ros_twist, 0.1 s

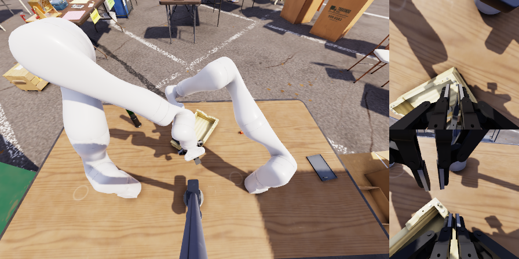R 268 43 841, -68 -12 -72, -18 98 0, 5. L 213 4 895, 15 -7 -99, -39 91 -12, 14. Camera -90 -2 1573, 54 -2 -84, -3 -100 0

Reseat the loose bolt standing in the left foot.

right_twist: {linear: {x: 0.000, y: 0.000, z: 0.000}, angular: {x: 0.00, y: 0.00, z: 0.00}}
right_gripper: {position: 0.008}
left_twist: {linear: {x: 0.017, y: 0.013, z: -0.033}, angular: {x: 0.00, y: 0.00, z: 0.00}}
left_gripper: {position: 0.014}
